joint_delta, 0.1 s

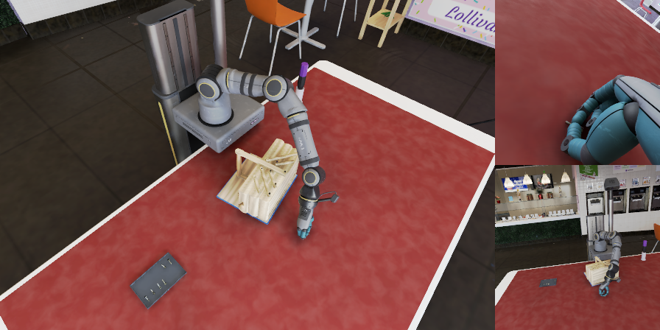R joints -22 72 -42 70 8 30 93, 630 -119 -3, 25 6 -97, 14 -99 -2, 0, tips 15 34 90, 16 45 91, 6 37 61. Torso joints 517. Base. Camera 759 -592 946, -40 46 -79, 74 67 1

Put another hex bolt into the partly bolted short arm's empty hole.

R501503501498501500501500t500500500i500500500m500500497 B500500500
